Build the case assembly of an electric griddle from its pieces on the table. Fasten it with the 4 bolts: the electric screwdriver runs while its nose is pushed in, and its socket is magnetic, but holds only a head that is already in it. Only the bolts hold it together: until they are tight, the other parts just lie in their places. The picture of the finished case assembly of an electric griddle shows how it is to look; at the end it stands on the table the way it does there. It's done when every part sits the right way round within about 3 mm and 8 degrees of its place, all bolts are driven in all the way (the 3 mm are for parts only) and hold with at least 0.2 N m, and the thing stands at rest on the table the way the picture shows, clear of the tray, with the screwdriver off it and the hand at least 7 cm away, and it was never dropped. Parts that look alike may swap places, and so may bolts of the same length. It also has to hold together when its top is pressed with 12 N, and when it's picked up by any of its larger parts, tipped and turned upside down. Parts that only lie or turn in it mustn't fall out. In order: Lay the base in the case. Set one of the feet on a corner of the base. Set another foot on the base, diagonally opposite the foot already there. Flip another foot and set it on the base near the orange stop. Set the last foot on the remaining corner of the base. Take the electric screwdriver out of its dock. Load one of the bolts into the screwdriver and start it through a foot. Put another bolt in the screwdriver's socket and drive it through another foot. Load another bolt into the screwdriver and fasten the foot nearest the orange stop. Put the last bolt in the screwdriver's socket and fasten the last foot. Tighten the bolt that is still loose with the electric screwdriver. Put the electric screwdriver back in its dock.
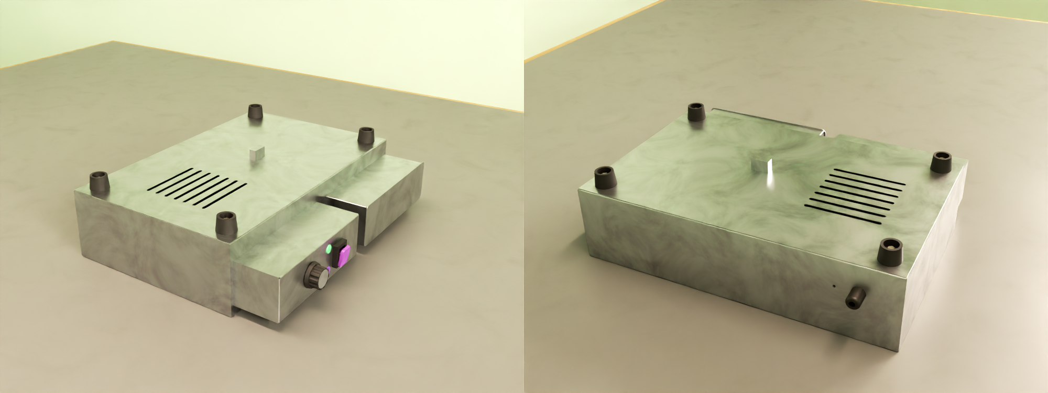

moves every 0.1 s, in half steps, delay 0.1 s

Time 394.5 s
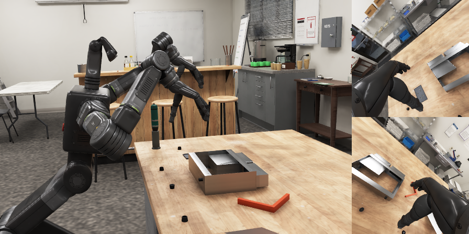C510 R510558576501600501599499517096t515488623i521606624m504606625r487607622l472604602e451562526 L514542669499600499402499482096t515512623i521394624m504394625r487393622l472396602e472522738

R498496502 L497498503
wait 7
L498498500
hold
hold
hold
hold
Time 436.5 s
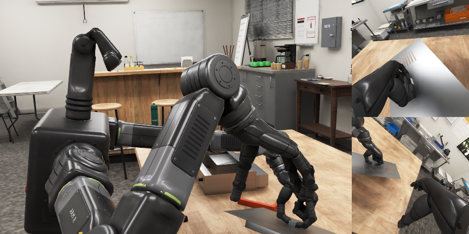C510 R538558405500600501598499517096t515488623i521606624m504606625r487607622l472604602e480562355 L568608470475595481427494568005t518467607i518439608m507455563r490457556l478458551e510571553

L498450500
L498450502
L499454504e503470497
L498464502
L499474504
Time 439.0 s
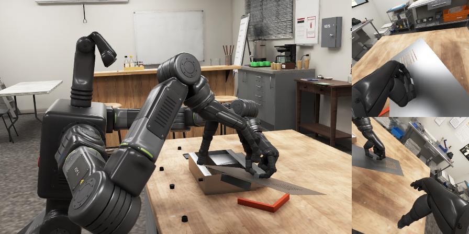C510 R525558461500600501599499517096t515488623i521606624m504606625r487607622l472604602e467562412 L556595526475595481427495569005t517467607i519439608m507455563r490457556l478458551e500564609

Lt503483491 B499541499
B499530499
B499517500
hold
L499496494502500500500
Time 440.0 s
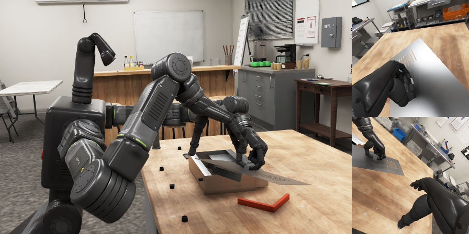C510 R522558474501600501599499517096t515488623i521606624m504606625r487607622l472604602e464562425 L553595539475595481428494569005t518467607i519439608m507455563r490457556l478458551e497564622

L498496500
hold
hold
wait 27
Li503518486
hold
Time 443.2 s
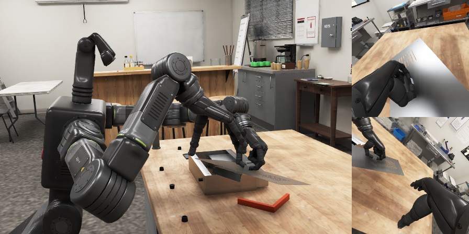C510 R523558474500600501599499516096t515488623i521606624m504606625r487607622l472604602e464562425 L553595539475595481428494569005t518467607i519439608m507455563r490457556l478458551e497564622

hold
R497498505 Li503519486
R498500511504500501500
R498502519509498504500
R498502527516498507500e504504501 Lt502482491
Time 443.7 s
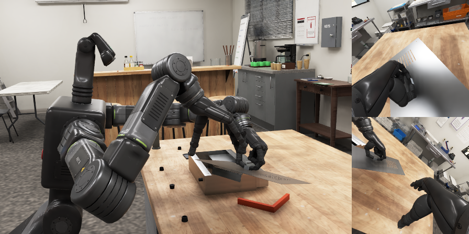C510 R522558476499600504599500517096t515488623i521606624m504606625r487607622l472604602e464562425 L553595539475595481428494569005t519467607i518439608m507455563r490457556l478458551e497564622

R498504537521498510500
R497506546525498513500e509504504
R495506554532496518500
R493504563537496521500e509506504
R490500570540498526500e516510507
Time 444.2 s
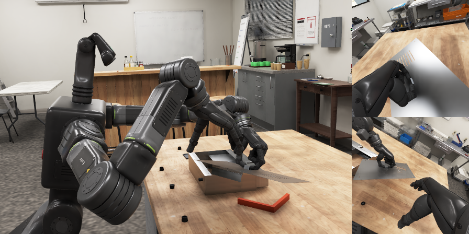C510 R521560490484594530597510521096t515488623i521606624m504606625r487607622l472604602e467564426 L553595539475595481428494569005t518467607i518439608m507455563r490457556l478458551e497564622

R488494576546498531500e521510510
R485488581549500539500e521512510
R483482583552500544500e521512512
R481470584554502552500e523512513
R481462582556504560500e526514515
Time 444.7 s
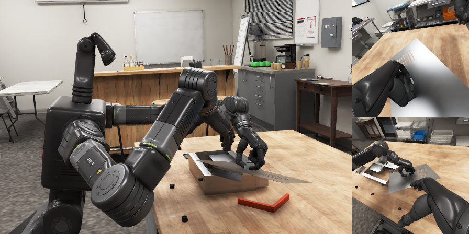C510 R517556510456565563590532530096t515488623i521606624m504606625r487607622l472604602e473567430 L553595539475595481428494569005t518467607i518439608m507455563r490457556l478458551e497563622

R484452579555504566500e528516517
R490442576555504574500e531516520
R498434568555504584500e531514520
R509428560553502593500e529514522
R523426552548500602500e532514526
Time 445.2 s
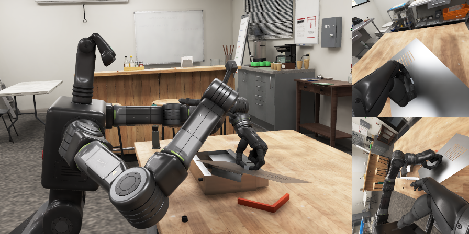C510 R515539528439490579555566551096t515488623i521606624m504606625r487607622l472604602e481570435 L553595539475595481428494569005t518467607i518439608m507455563r490457556l478458551e498564622

R539426547543498607500e534512527
R556434541541496616500e535514529 Lt501482490
R575442535536494623500e535514531
R593454533533488628500e534512534
R605474533531484628500e536510535
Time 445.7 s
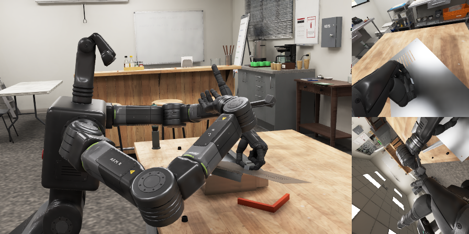C510 R534521537487422561479562575096t515488623i521606624m504606625r487607622l472604602e490573443 L553595539475595481428494569005t518467607i518439608m507455563r490457556l478458551e498564622

R613486533531484628500e534506536
R621498529529484627500e532504536
R624504527530486620500e532498536
R622514525530490614500e530494536
R618524526528492613500e530490536
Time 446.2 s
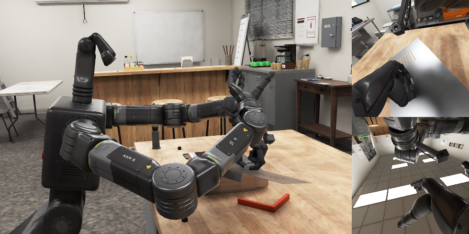C510 R573522544570443543437480575096t515488623i521606624m504606625r487607622l472604602e499573452 L553595539475595481428494569005t518467607i518439608m507455563r490457556l478458551e497564622

R608534528525492609500e528484535
R595548533525492607500e528482535
R578560541523490606500
R559570547520488604500
R544576552520486604500
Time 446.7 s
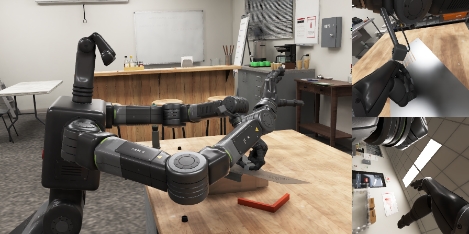C510 R595541554587514547480423561096t515488623i521606624m504606625r487607622l472604602e506569461 L553595539475595481428494569005t518467607i518439608m507455563r490457556l478458551e497563622

R529580557518486603500e525472540
R514580558515488599500e525470542
R502582565513488598500e525472548
R495582571505490591500e527470560
R488584578488488580500e528464576
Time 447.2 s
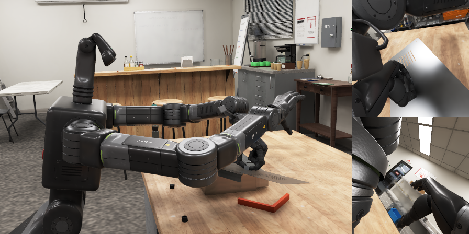C510 R596566571544569558542427554096t515488623i521606624m504606625r487607622l472604602e512562473 L553595538475595481428494569005t518467607i518439608m507455563r490457556l478458551e498564622

R482580579472486561500e527460590
R481568574464486542500e523456597
R478552562461486527500
R476536550461486519500e509458592
R474520540465484516500
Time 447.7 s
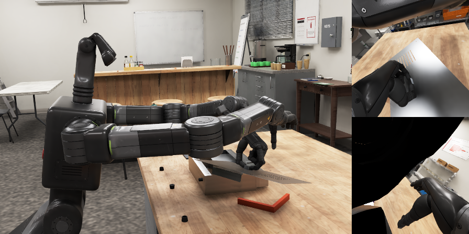C510 R590581585514592538552461576096t515488623i521606624m504606625r487607622l472604602e517552495 L553595539475595481428494569005t518467607i518439608m507455563r490457556l478458551e497563622

R475506534468484513500e498458584
R472500531470486511500
R473488526473488506500e489464574
R470480523477488505500
R471478518480488504500e485474563
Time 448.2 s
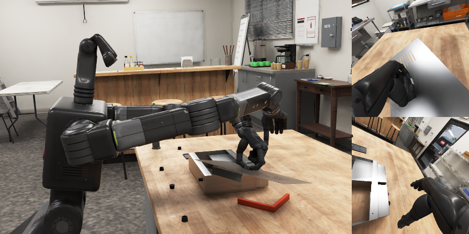C510 R583579592502599513543487589096t515488623i521606624m504606625r487607622l472604602e515542513 L553595539475595481428494569005t518467607i518439608m507455563r490457556l478458551e498563622

R473480516484490503500
R476476513486490503500
R476474511488492501500e483484545
R478478511490494500500
R479480509494494499500
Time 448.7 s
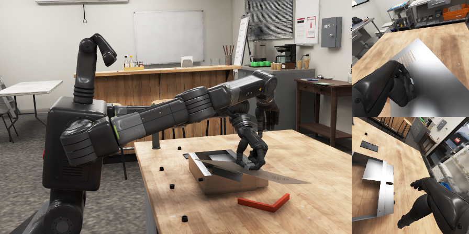C510 R579574594500600503537497593096t515488623i521606624m504606625r487607622l472604602e511536524 L554594539475595481428495569005t518467607i518439608m507455563r490457556l478458551e497562622

R485494505496496501500
R492492502496498501500 Lt501482490
R494492501
hold
hold
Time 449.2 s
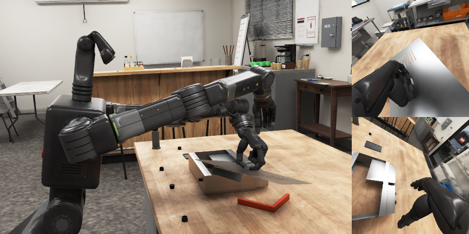C510 R577573595499600500535500594096t515488623i521606624m504606625r487607622l472604602e510536527 L553595539475595481428494569005t517467607i518439608m507455563r490457556l478458551e497563621

hold
hold
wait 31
Lt503482490
hold
hold
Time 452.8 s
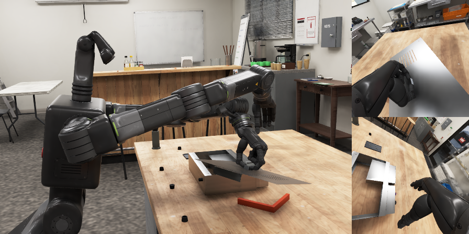C510 R577573595499600500535500594096t515488623i521606624m504606625r487607622l472604602e510536527 L553595539475595481428494569005t517467607i518439608m507455563r490457556l478458551e497563621

hold
hold
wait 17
L496496501
L492496502
L487496505500502500500
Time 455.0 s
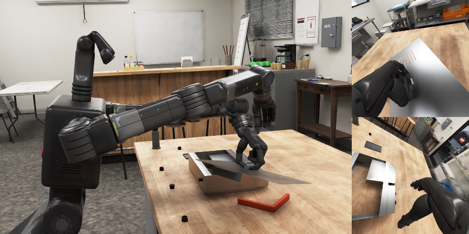C510 R577573595499600500535500594096t515488623i521606624m504606625r487607622l472604602e510536527 L553595539475595481428494569005t517467607i518439608m507455563r490457556l478458551e497563622

L479498509500504498500
L470500513502504498500
L460500515502506498500
L453498520502508498500
L446500526501510496500
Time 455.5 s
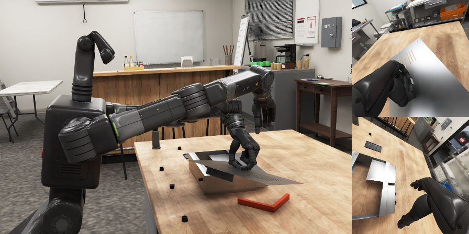C510 R577573595499600500535500594096t515488623i521606624m504606625r487607622l472604602e510536527 L544596543476596483431495572005t517467607i518439608m507455563r490457556l478458551e495565630

L445502532501510496500
L450502541501512496500
L456498552503514495500
L464496561503516493500e476502558
L469494568503516493500
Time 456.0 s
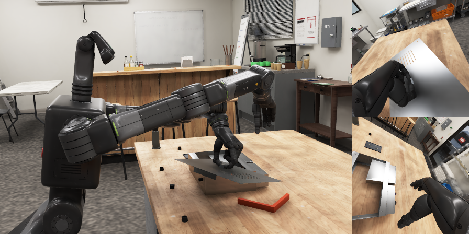C510 R577573595499600500535500594096t515488623i521606624m504606625r487607622l472604602e510536527 L533597556480597488440498580005t518467607i518439608m507455563r490457556l478458551e490568644

L478492578503518493500
L481490586503518495500
L484490589503518493500
L482490588503518493500
L483490585505518493500e462498553
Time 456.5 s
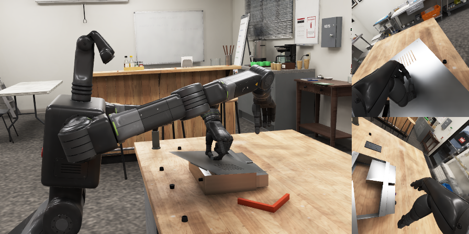C510 R577573595499600500535500594096t515488623i521606624m504606625r487607622l472604602e510536527 L529596578485599492453500588005t518467607i518439608m507455563r490457556l478458551e481569659

L486490589505518493500
L494492587503518493500
L502494587503518493500
L512494587503516493500
L520492586503514495500
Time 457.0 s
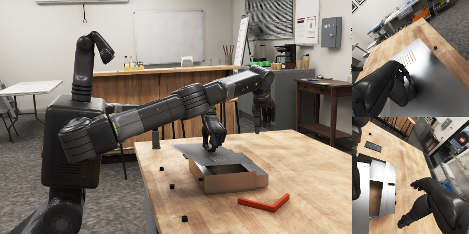C510 R577573595500600500535500594096t515488623i521606624m504606625r487607622l472604602e510536527 L529595599490599496465500594005t518467607i518439608m507455563r490457556l478458551e472569670

L529494586503514495500e488490513
L532494581503514495500
L533496577503512495500
L529496567503510495500
L522496557503510495500
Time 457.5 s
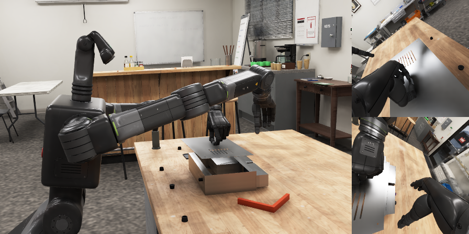C510 R577573595500600500535500594096t515488623i521606624m504606625r487607622l472604602e510536527 L537595620494600499475500597005t518467607i518439608m507455563r490457556l478458551e470568672

L515492544503508495500
L510492529
L505492515502502498500
hold
hold
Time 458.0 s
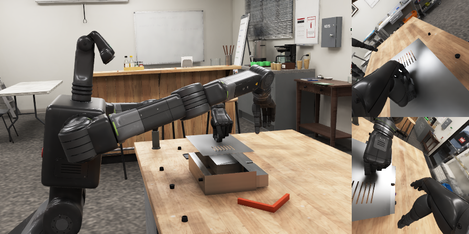C510 R577573595500600500535500594096t515488623i521606624m504606625r487607622l472604602e510536527 L540595627497600500479500598005t518467607i518439608m507455563r490457556l478458551e471567672

hold
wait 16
Lt501482490
hold
hold
hold
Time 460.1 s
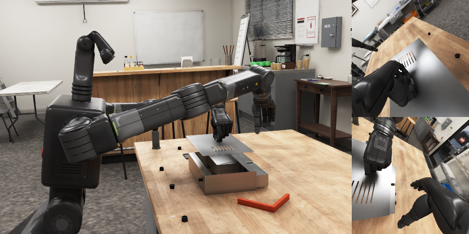C510 R577573595500600500535500594096t515488623i521606624m504606625r487607622l472604602e510536527 L540595627497600500479499598005t517467607i518439608m507455563r490457556l478458551e471567672

hold
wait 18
Lt503482490i504518487
hold
hold
hold
